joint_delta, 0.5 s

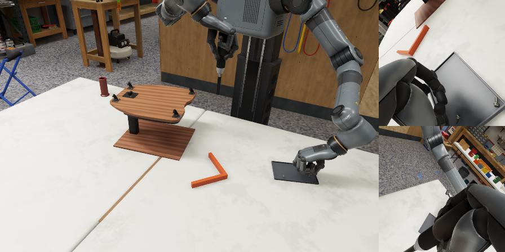R joints 71 12 -40 80 97 -92 -51, 484 160 1140, -5 8 -100, -60 80 9, 14, tips 6 32 121, 25 65 124, 6 59 123, -14 43 57. L joints -9 48 7 81 87 -69 -87, 410 495 782, 9 3 -100, -49 87 -2, 0, tips 17 -40 107, 24 -52 109, 6 -44 66, -13 -42 59. Torso joints 740. Base. Camera 1197 638 1406, -64 -55 -54, -66 75 2

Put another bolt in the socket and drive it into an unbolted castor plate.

R501500501501501499501486t510531487i499484494m500489494r500499500 L482473542528574471405501t501497499i500504498m500500500r500500500 B500500500
